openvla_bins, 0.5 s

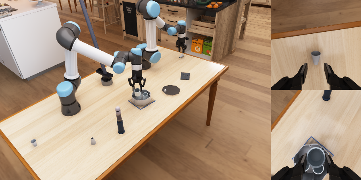R 14 -9 1656, 3 94 35, -98 -5 20, 43. L 464 -401 2259, 11 81 57, 62 40 -68, 44. Camera 1093, -8 -81 -58

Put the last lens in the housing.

140 134 150 90 151 159 91 128 128 128 128 128 128 132
